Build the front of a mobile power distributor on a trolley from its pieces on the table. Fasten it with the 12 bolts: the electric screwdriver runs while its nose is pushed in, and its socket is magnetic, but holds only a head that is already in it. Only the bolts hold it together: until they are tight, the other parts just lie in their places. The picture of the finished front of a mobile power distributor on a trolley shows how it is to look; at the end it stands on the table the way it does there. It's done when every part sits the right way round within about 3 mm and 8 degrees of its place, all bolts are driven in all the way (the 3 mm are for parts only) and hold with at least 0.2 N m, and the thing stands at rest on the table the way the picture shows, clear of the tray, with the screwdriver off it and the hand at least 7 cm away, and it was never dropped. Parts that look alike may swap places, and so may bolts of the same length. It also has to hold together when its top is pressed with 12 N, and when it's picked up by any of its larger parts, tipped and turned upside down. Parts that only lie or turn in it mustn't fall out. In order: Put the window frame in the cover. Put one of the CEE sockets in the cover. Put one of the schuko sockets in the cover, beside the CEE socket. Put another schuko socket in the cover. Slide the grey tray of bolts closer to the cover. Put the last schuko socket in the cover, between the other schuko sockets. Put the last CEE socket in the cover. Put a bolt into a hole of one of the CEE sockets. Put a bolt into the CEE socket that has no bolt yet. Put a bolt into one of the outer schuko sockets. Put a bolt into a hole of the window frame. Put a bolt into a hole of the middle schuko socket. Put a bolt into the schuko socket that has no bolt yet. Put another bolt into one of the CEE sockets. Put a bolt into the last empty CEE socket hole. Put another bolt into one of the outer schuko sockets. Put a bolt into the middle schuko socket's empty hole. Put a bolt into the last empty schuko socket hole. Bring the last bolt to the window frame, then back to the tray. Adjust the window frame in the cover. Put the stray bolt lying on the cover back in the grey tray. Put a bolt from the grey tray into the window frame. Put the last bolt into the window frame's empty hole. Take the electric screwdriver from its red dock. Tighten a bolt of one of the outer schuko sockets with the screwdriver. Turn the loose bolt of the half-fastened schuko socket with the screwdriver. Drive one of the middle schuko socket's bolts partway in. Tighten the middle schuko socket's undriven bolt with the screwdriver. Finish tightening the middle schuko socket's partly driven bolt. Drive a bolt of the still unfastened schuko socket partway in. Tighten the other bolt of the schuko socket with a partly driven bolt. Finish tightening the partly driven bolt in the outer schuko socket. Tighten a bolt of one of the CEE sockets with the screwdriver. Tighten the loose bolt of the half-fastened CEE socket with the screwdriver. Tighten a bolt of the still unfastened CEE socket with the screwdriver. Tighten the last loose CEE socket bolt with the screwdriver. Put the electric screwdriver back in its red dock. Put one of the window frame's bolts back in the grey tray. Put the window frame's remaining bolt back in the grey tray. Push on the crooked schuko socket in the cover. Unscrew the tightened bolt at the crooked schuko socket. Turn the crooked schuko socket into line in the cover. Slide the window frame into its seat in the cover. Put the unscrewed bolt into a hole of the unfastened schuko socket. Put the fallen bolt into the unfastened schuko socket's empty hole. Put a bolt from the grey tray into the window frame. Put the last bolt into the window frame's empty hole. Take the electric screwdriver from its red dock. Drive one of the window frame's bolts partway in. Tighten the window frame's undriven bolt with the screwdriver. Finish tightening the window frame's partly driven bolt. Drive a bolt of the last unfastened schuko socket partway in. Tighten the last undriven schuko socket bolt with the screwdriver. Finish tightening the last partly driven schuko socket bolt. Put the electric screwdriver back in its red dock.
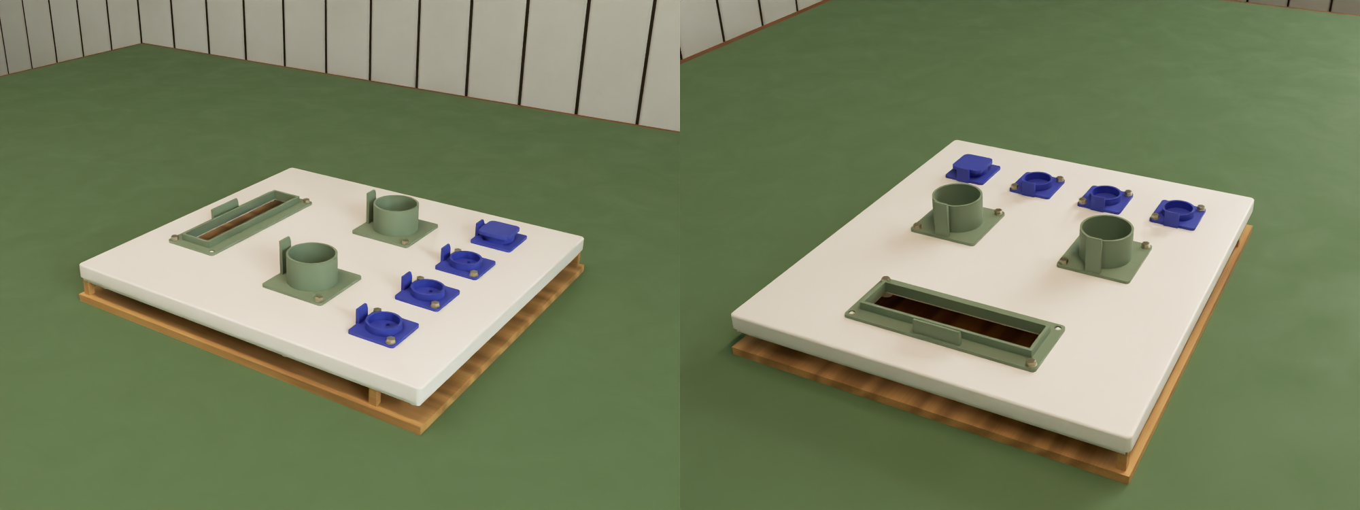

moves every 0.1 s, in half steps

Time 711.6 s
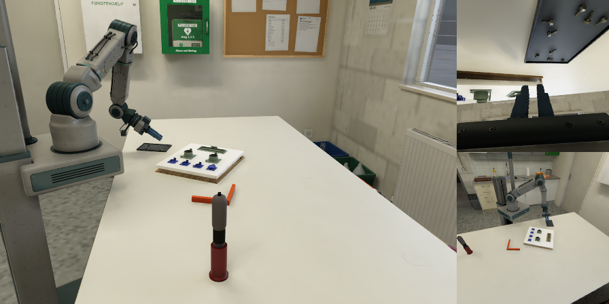C520 R423629637580558513485499599012e397512604

R470526553505452479500
R476526539505464485500
R486522524505478490500
R495516513502488496500
hold
